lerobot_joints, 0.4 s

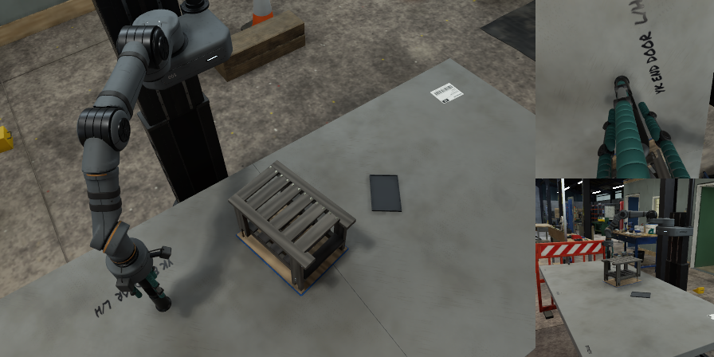R joints 31 8 82 64 -10 40 15, 547 -358 127, 0 1 -100, -90 -44 0, 58. Torso joints 970. Base. Camera 1176 -257 1242, -54 26 -80, 53 84 -8
{"j1.pos": 30.8, "j2.pos": 7.6, "j3.pos": 81.5, "j4.pos": 64.1, "j5.pos": -10.0, "j6.pos": 40.3, "j7.pos": 14.6, "grip.pos": 45, "t1.pos": 969.6, "forward.pos": 0.0, "left.pos": 0.0, "turn_left.pos": 0.0}

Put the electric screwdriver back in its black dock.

{"j1.pos": 30.3, "j2.pos": 8.3, "j3.pos": 74.6, "j4.pos": 69.9, "j5.pos": -10.3, "j6.pos": 41.6, "j7.pos": 14.1, "grip.pos": 50, "t1.pos": 969.6, "forward.pos": 0.0, "left.pos": 0.1, "turn_left.pos": 0.0}
